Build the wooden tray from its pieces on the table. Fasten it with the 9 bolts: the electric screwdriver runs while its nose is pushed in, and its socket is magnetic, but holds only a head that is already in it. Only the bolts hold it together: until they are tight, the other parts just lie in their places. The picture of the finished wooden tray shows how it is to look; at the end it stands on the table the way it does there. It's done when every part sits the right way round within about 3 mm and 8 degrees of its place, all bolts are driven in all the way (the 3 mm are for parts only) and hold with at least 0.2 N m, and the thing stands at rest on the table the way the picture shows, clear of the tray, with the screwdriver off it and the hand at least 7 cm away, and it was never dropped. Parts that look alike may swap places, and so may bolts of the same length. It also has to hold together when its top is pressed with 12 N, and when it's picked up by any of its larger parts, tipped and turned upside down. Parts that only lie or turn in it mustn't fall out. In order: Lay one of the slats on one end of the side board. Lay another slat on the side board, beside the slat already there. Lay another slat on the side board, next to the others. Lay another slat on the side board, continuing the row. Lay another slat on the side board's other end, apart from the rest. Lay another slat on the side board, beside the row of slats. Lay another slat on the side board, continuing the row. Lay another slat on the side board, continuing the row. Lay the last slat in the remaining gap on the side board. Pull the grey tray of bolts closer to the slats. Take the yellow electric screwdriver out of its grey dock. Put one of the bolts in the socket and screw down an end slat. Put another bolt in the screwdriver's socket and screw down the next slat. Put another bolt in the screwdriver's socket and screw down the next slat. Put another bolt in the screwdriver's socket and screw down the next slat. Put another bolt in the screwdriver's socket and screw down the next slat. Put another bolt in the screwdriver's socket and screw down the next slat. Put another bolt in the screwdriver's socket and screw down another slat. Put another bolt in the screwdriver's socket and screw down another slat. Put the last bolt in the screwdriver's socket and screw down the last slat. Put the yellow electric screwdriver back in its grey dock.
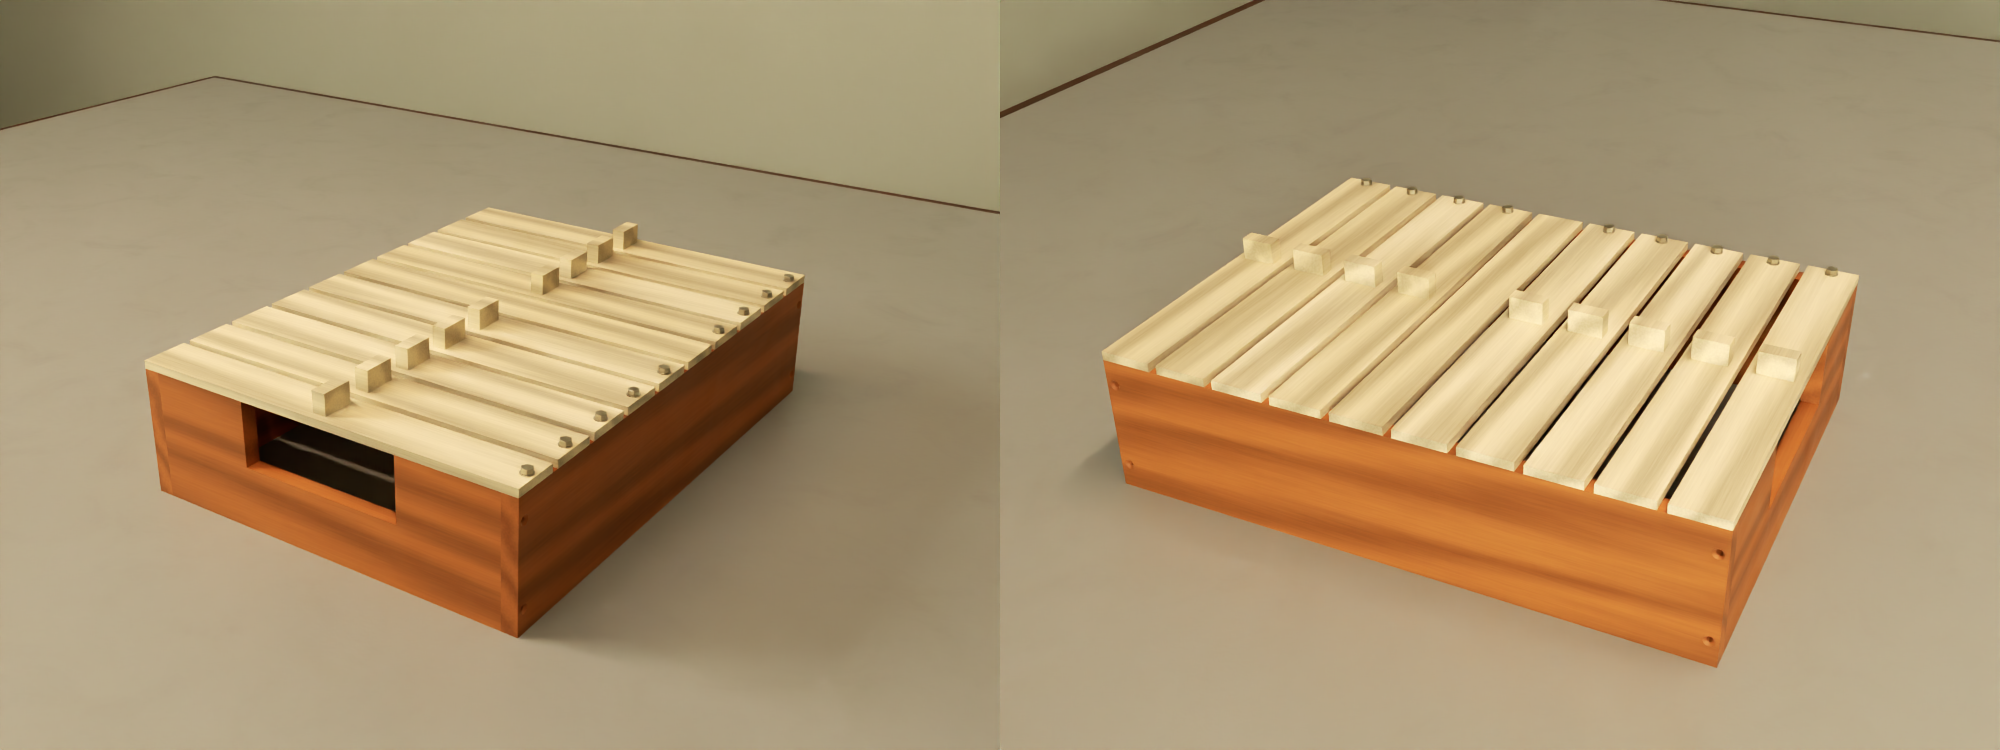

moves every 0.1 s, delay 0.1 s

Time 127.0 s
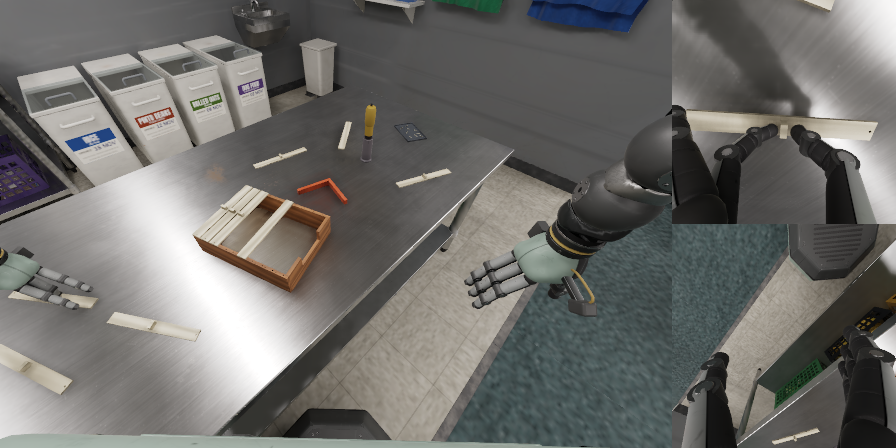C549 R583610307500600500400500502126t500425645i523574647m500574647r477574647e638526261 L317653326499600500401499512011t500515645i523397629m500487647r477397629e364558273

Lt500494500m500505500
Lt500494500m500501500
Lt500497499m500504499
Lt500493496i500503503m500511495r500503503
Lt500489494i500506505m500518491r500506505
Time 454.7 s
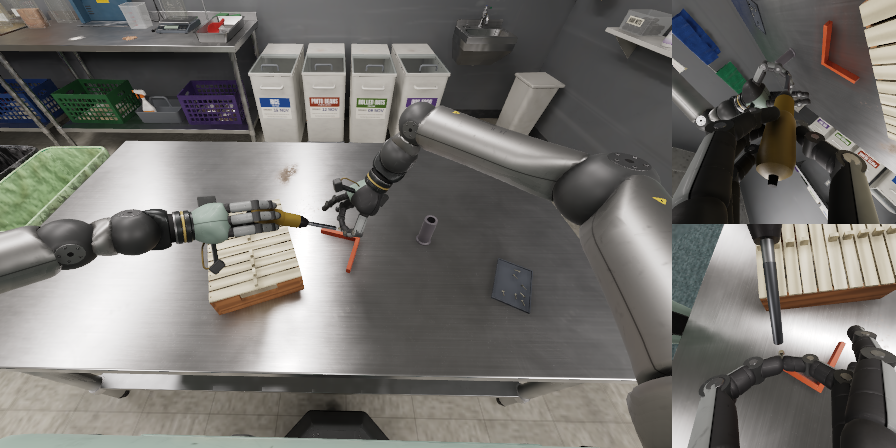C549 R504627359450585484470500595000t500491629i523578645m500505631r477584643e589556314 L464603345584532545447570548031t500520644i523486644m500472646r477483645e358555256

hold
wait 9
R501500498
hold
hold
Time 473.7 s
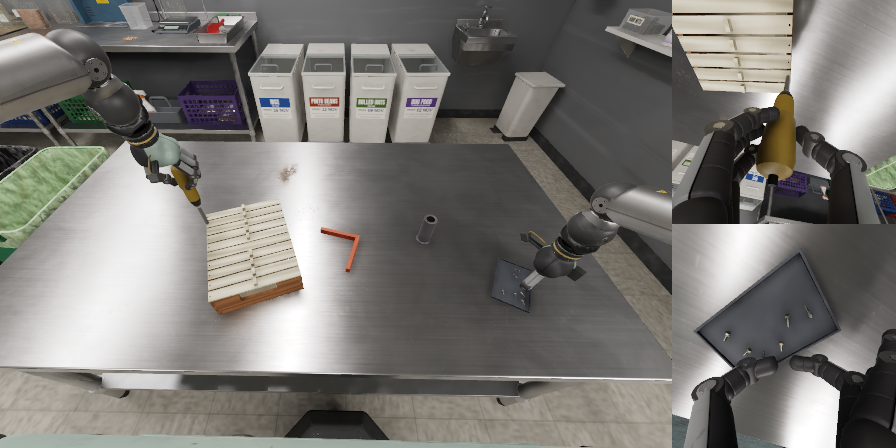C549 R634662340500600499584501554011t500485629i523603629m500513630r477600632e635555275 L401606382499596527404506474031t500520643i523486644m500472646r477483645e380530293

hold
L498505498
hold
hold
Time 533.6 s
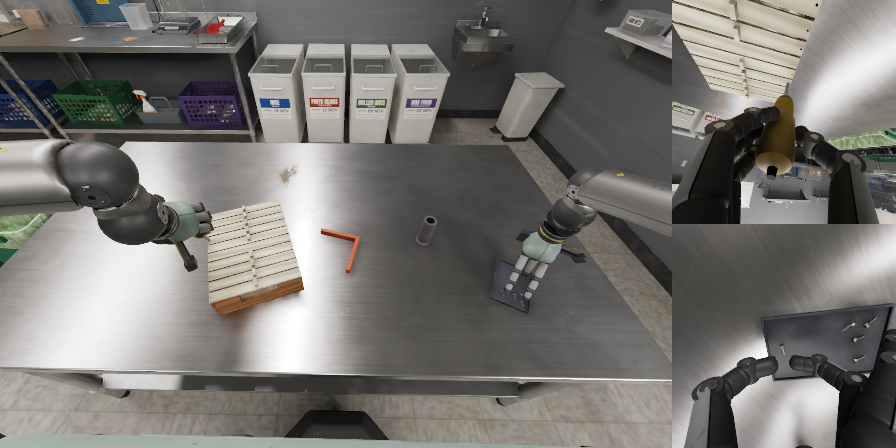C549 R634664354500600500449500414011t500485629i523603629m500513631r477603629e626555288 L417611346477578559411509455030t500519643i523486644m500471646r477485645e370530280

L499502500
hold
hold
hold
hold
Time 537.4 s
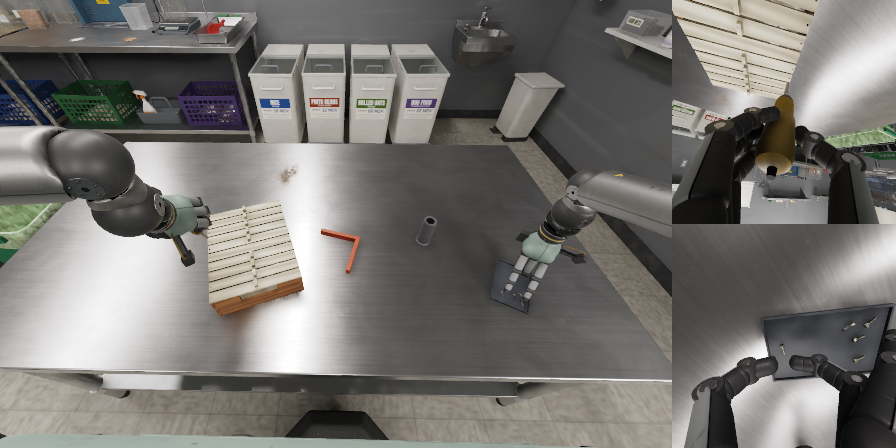C549 R634664353500600500449500414011t500485629i523603629m500513631r477603629e626555288 L418606346477578559411508455031t500519643i523486644m500471646r477485645e371525279

L500504495
L500504495
L500503497
L500503499
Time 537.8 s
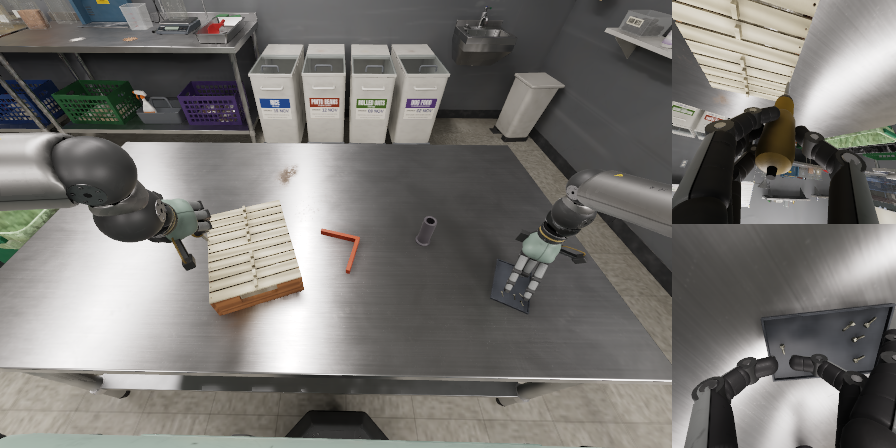C549 R634664353500600500449500414011t500485629i523603629m500513631r477603629e626555288 L418609344477578559411508454031t500519643i523486644m500471646r477485645e371526280

L499504500
L499503501
L499502501
L499501500
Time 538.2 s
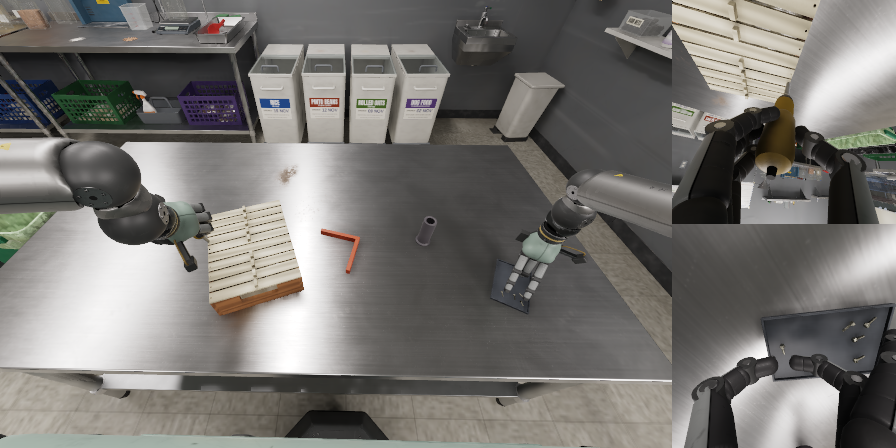C549 R634664353500600500449500414011t500485629i523603629m500513631r477603629e626555288 L417611345477578559411508455031t500519643i523486644m500471646r477485645e371527280

L499500499
L499500500
L499501500
L500501500
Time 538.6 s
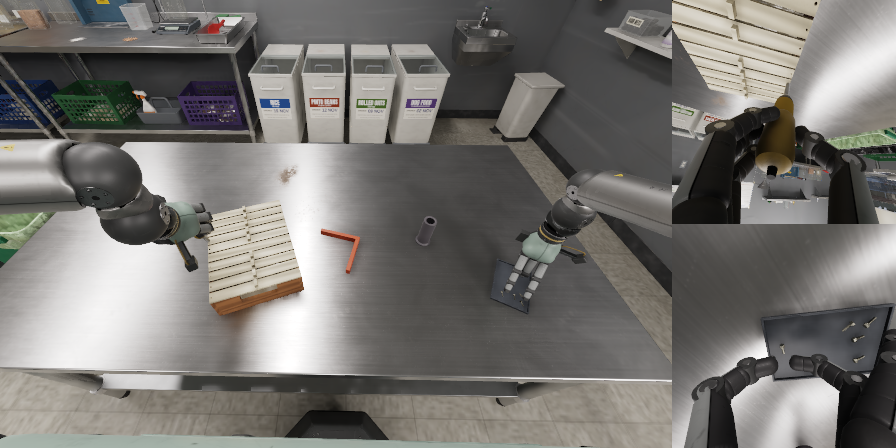C549 R634664353500600500449500414011t500485629i523603629m500513631r477603629e626555288 L417611346477578559411508454031t500519643i523486644m500471646r477485645e371528280

L500501500r500504499
hold
hold
hold
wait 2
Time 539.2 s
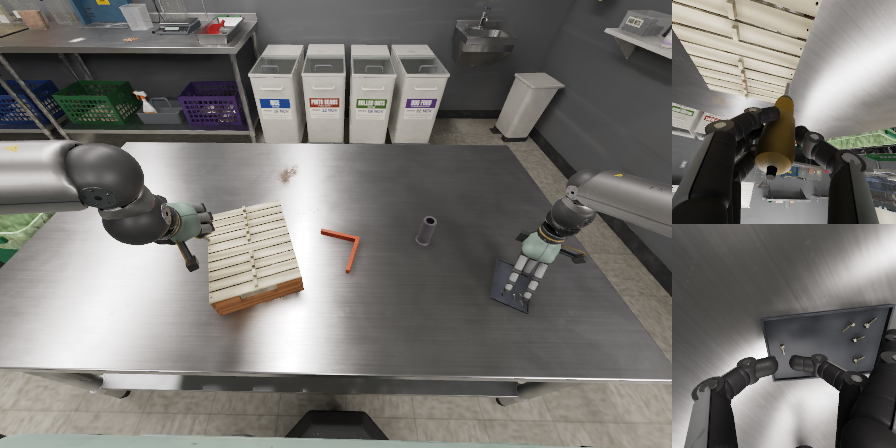C549 R634664354500600500449500414011t500485629i523603629m500513631r477603629e625555289 L417612346477578559411508455030t500519643i523486644m500471646r477485645e371528281

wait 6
L498499501499500499500
L493496508495500497500
L489492517490499494500
L485490523486499492500
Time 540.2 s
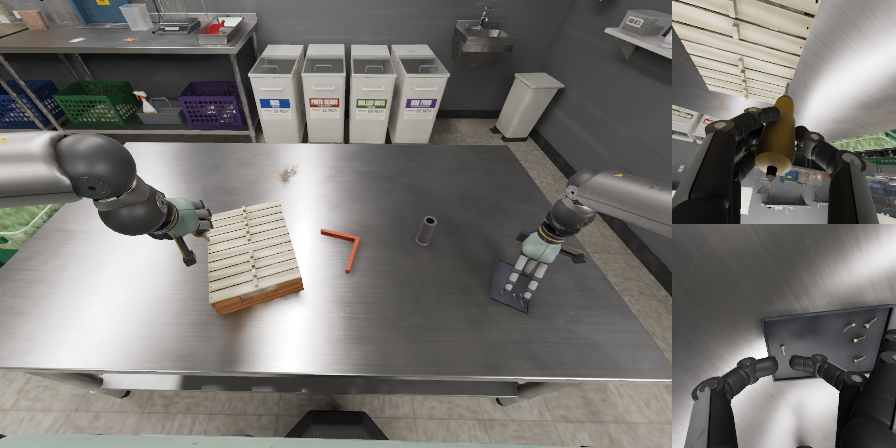C549 R634664354500600500449500414011t500485629i523603629m500513631r477603629e625555289 L415610350480583553412508454030t500519643i523486644m500471646r477485645e369528278

L484490525485500491500
L484492526485500491500e507494506
L484494526485500491500
L484495526485500491500
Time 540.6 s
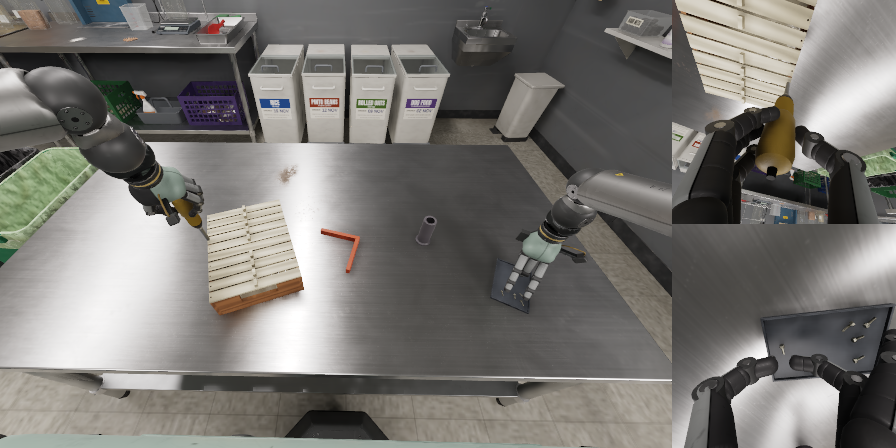C549 R634663354500600500449500414011t500485629i523603629m500513631r477603629e626555289 L409606360492594532413509452031t500519643i523486644m500471646r477485645e371525280

L486495525486500492500
L492497515492500495500
hold
hold
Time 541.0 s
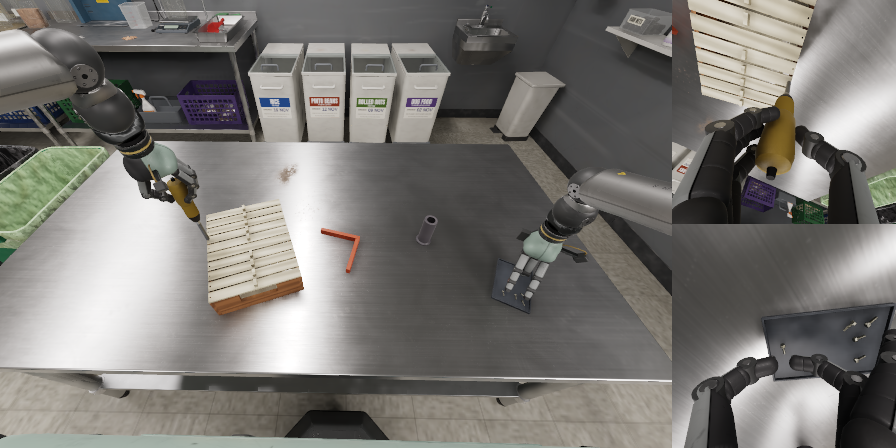C549 R634663353500600500449500414011t500485629i523603629m500513631r477603629e626554287 L406605366500598519414509450031t500519643i523486644m500471646r477485645e376524285

Lr500505498
hold
hold
hold
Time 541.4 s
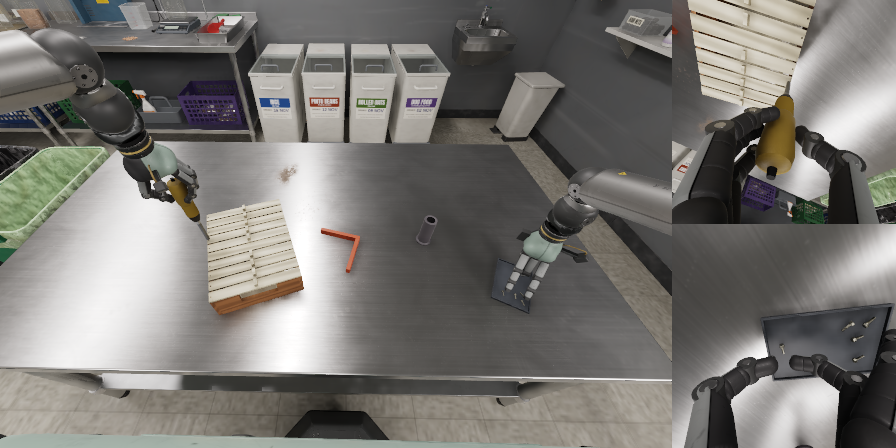C549 R634663353500600500449500414011t500485629i523603629m500513631r477603629e626554288 L406605367499598520414509450031t500519643i523486644m500471646r477485645e376524286

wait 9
L500499499
L500501499i500505498
L500504498
L499506498
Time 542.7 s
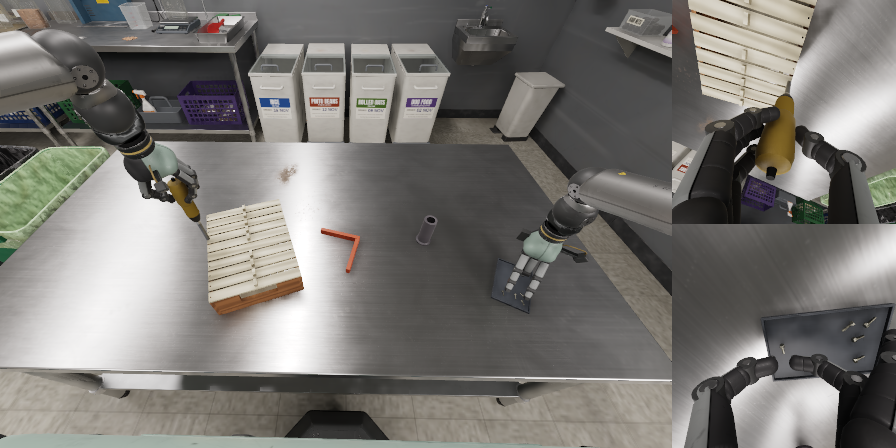C549 R634663353500600500449500414011t500485629i523603629m500513631r477603629e626555288 L406605367499598520414510450030t500519643i523486644m500471646r477485645e376524286

L499506499
L499505499t500476489
hold
hold
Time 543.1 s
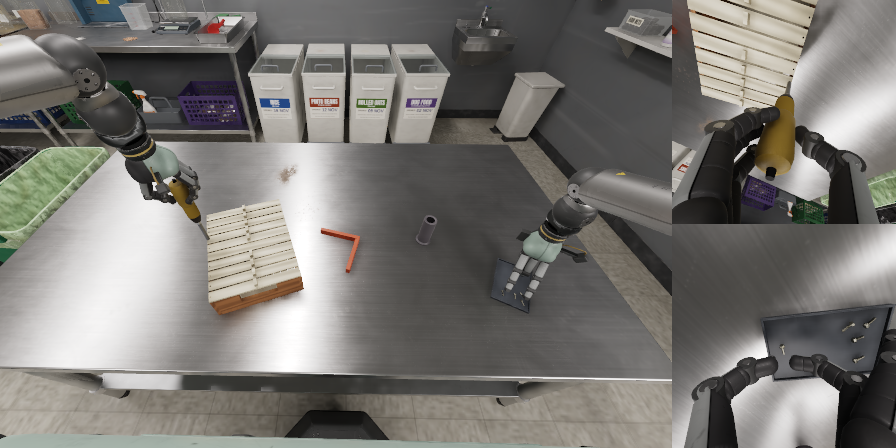C549 R634663354500600500449500414011t500485629i523603629m500513631r477603629e626555288 L406606367500598520414510450030t500519643i523486644m500471646r477485645e376525286

Li500504499
L498504498
L498505498
hold
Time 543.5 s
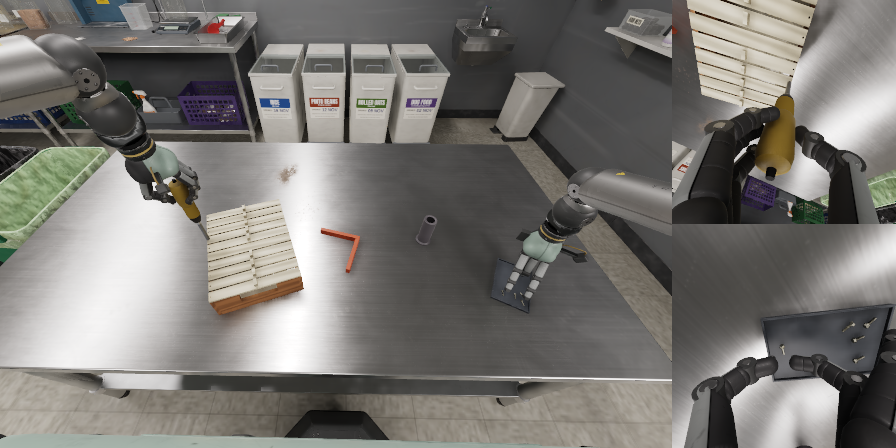C549 R634663354500600500449500414011t500485629i523603629m500513631r477603629e626555288 L406606367500598520414510450030t500519643i523486644m500471646r477485645e376525286

hold
hold
hold
L499505499
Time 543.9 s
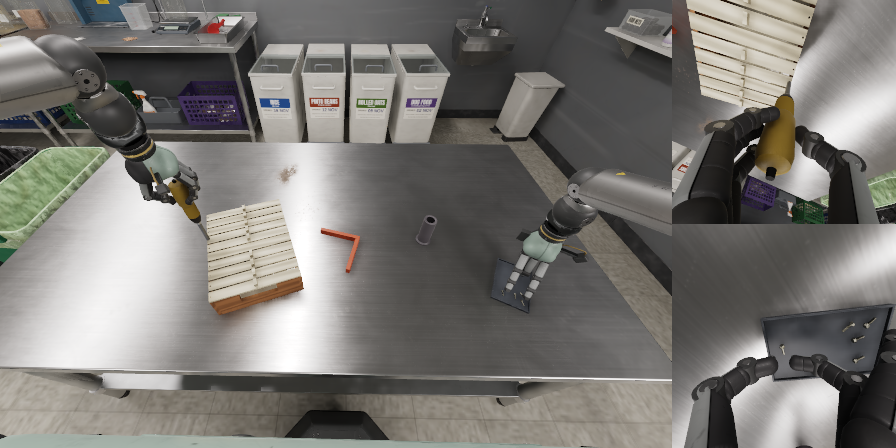C549 R634663354500600500449500414011t500485629i523603629m500513631r477603629e626555288 L406606367500598520414510450030t500519643i523486644m500471646r477485645e376525286

hold
hold
hold
hold
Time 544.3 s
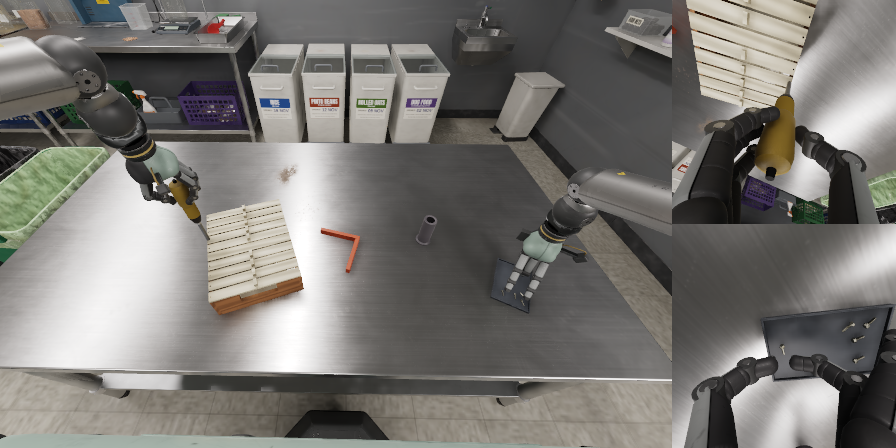C549 R634663354500600500449500414011t500485629i523603629m500513631r477603629e626555288 L406607367500598520414510450030t500519643i523486644m500471646r477485645e376525286

hold
hold
L499505498
hold
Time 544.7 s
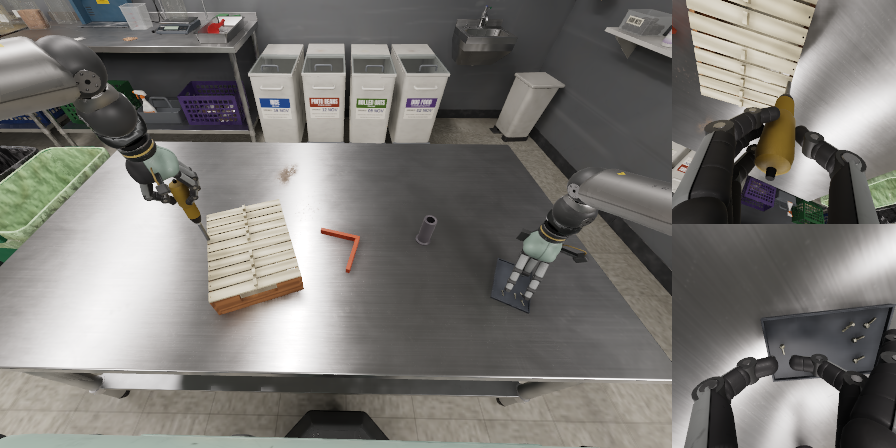C549 R634663354500600500449500414011t500485629i523603629m500513631r477603629e626555288 L406607367500598520414510450030t500519643i523486644m500471646r477485645e376525286

Lm500531487
hold
hold
hold
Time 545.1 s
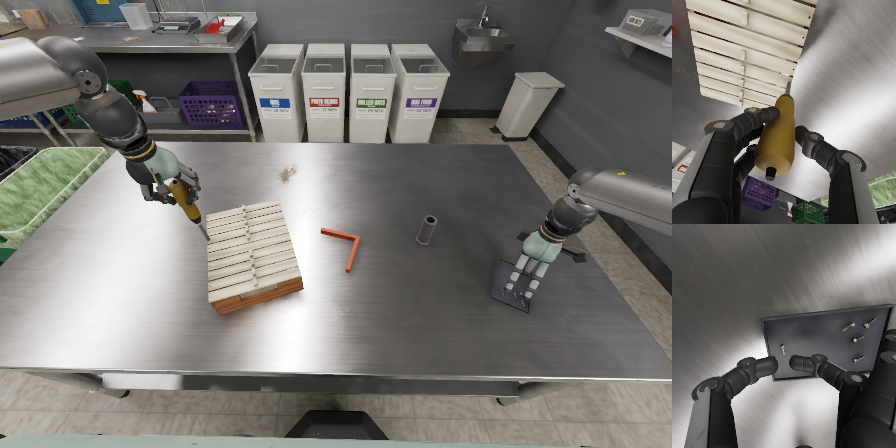C549 R634663354500600500449500414011t500485629i523603629m500513631r477603629e626555288 L406607367500598520414510450030t500519643i523486644m500471646r477485645e376525286

hold
L499505498
hold
hold
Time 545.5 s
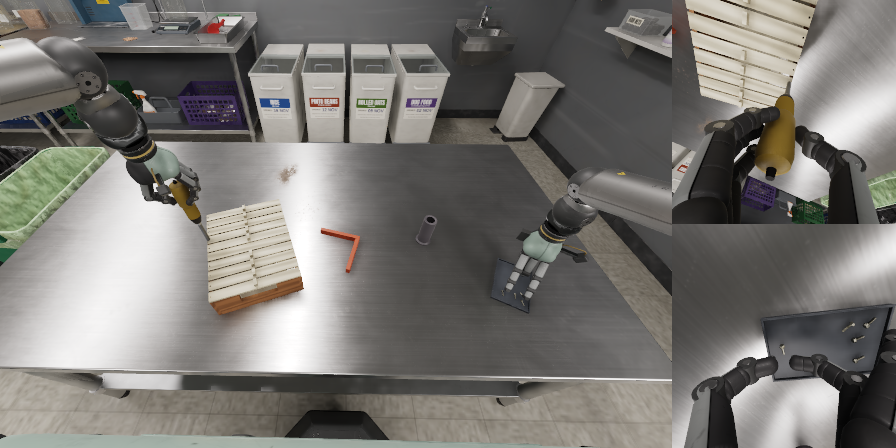C549 R634663354500600500449500414011t500485629i523603629m500513631r477603629e626555288 L406607367500598520414510450030t500519643i523486644m500471646r477485645e376525286

hold
L499505499
hold
hold
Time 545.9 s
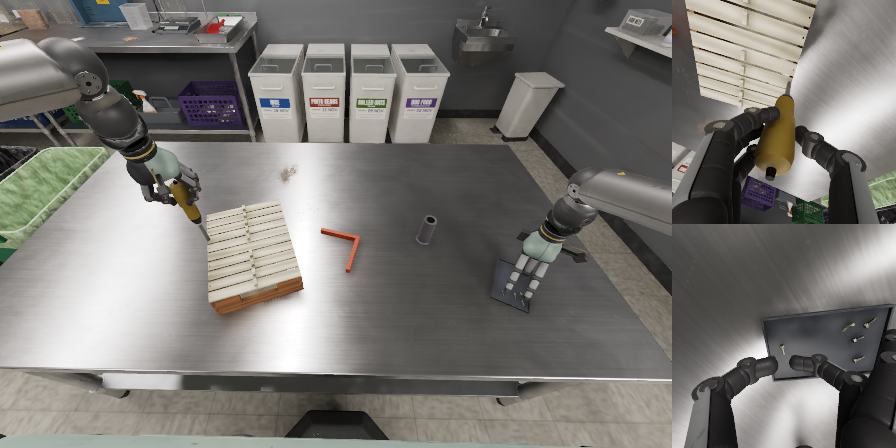C549 R634663354500600500449500414011t500485629i523603629m500513631r477603629e626555289 L406607367500598520414510450030t500519643i523486644m500471646r477485645e376525286

hold
hold
hold
hold
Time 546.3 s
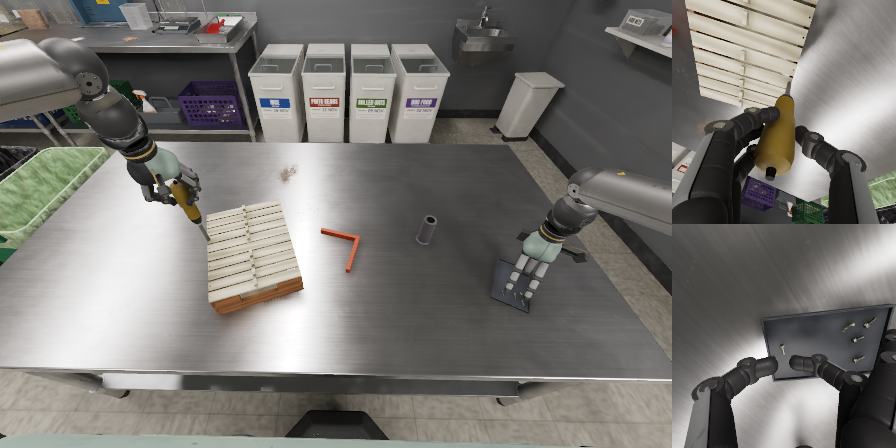C549 R634663354500600500449500414011t500485629i523603629m500513631r477603629e626555288 L406607367499598520414510450030t500519643i523486644m500471646r477485645e376525286

hold
L498505498
hold
hold
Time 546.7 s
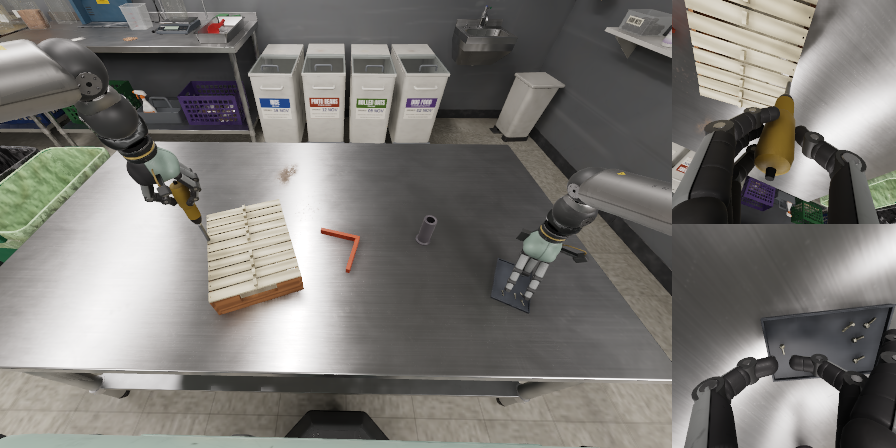C549 R634663354500600500449500414011t500485629i523603629m500513631r477603629e626555289 L406607367499598520414510450031t500519643i523486644m500471646r477485645e376525286

Lr500506498
hold
hold
hold
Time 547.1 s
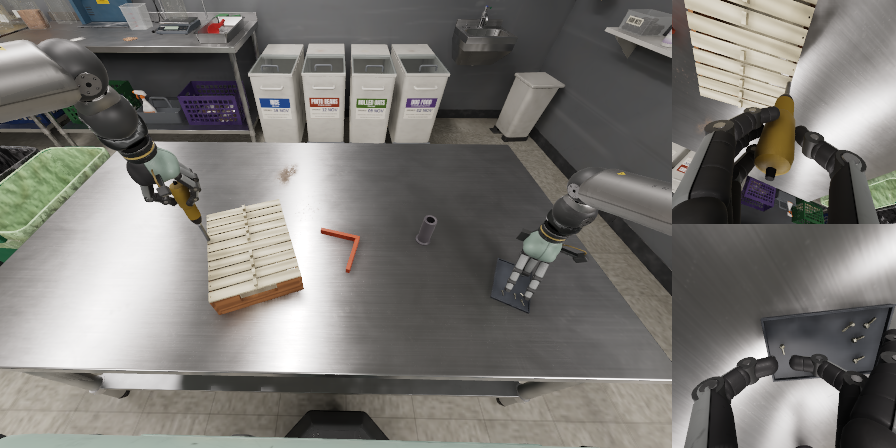C549 R634663354500600500449500414011t500485629i523603629m500513631r477603629e626555289 L406607367499598520414510450031t500519643i523486644m500471646r477485645e376525286

hold
hold
hold
hold
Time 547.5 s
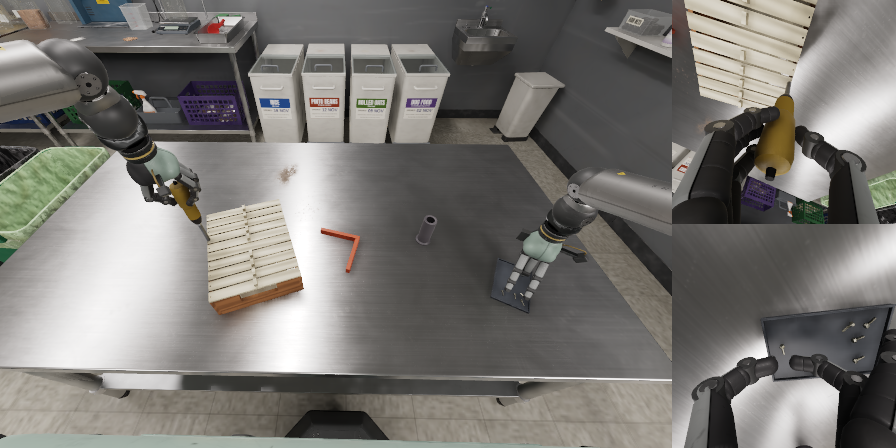C549 R634663354500600500449500414011t500485629i523603629m500513631r477603629e626555289 L406607367499598520414510450031t500519643i523486644m500471646r477485645e376525286

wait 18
Rm500501500
hold
R500501499t500498500m500502500
R501503499500501500500
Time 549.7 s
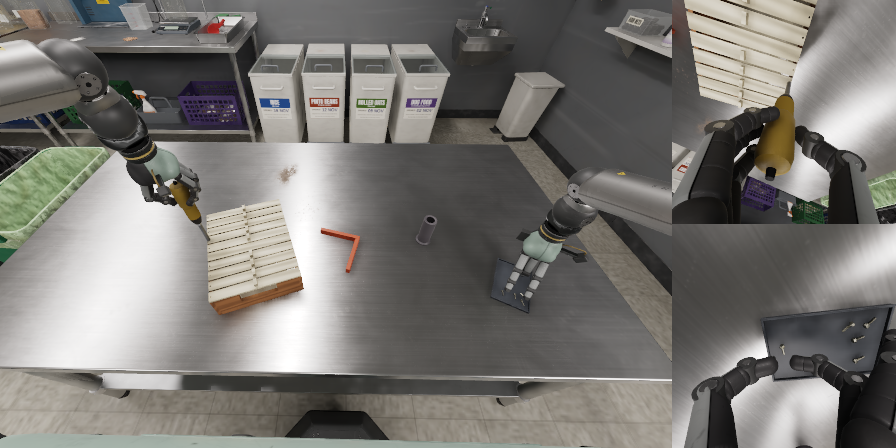C549 R634663354500600500449500414012t500485629i523603629m500514631r477603629e626555289 L406607367499598520414510450031t500519643i523486644m500471646r477485645e376525286

R501505499t500498500m500502500
R501505499
R501506499
R501506499
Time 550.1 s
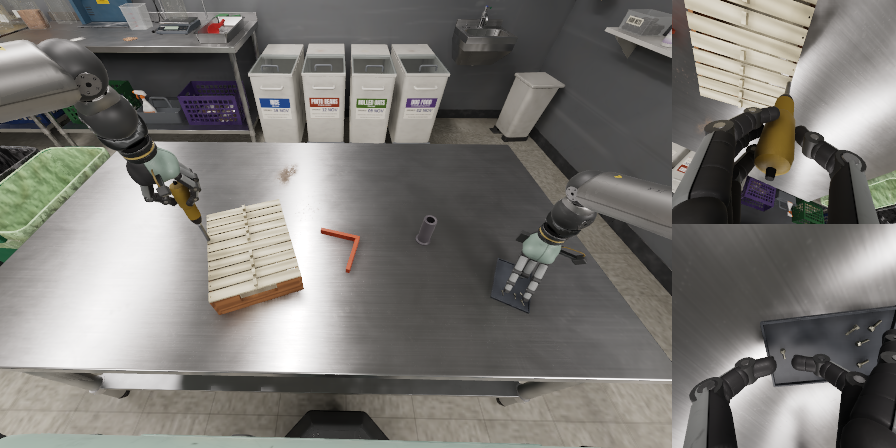C549 R635666354500600500448500414015t500483629i523603629m500516631r477603629e625556289 L406607367499598520414510450031t500519643i523486644m500471646r477485645e376525286

R500505499
R498504498
R496502496500502499500
R496500495500505499500
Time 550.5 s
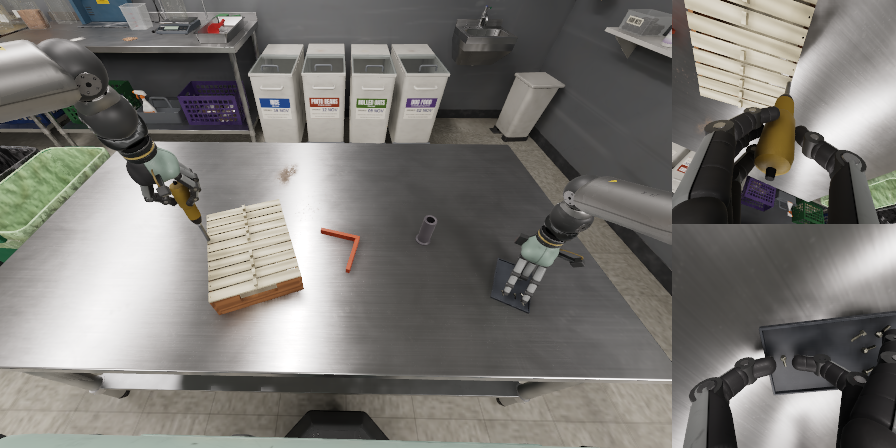C549 R635668353500600500448500415016t500483629i523603629m500516631r477603629e625557289 L406607367499598520414510450031t500519643i523486644m500471646r477485645e376525286

R496499495500509500500
R495499494500514500500
R493499494500518500500
R492498495500520500500
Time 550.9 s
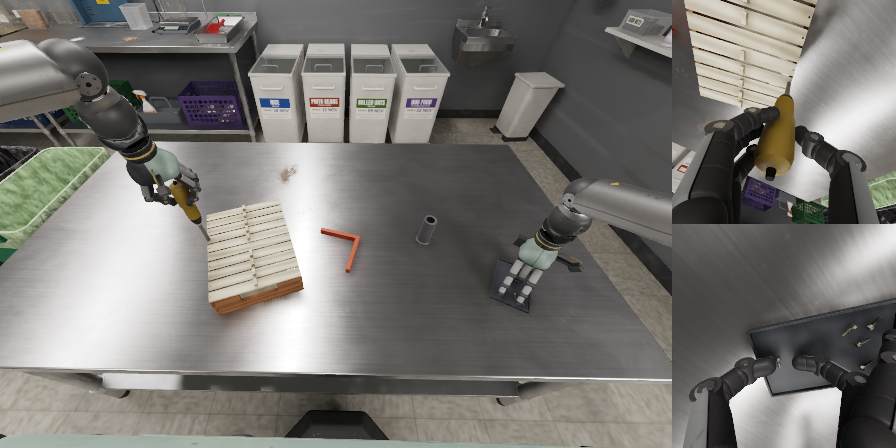C549 R633668351500600500435500424016t500483629i523603629m500516631r477603629e627558287 L406607367499598520414510450031t500519643i523486644m500471646r477485645e376525286

R494497496500519500500
R495495498500515500500
R496494499500509500500
R498494500500504500500
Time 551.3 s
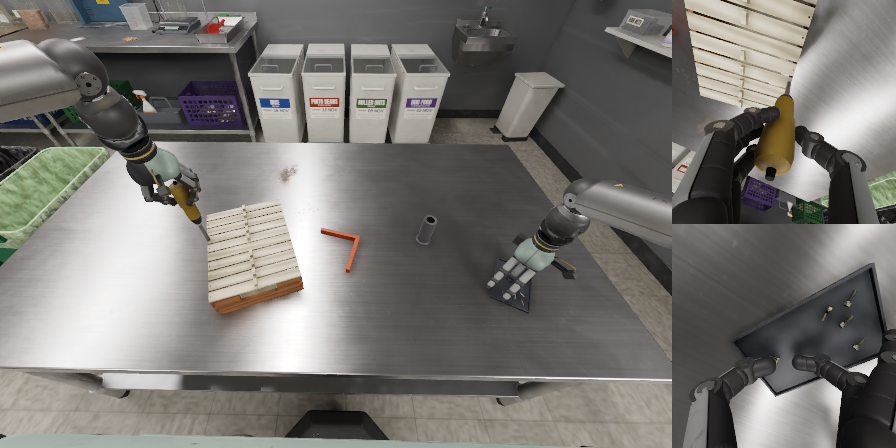C549 R631667350500600500418500443016t500483629i523603629m500516631r477603629e628558285 L406607367499598520414510450031t500519643i523486644m500471646r477485645e376525286

R500494500500502500500m500499500
R500495500500502500500
R500494501500504500500t500501500m500499499
R500488502500510500500t500503499i500498502m500496498r500499501
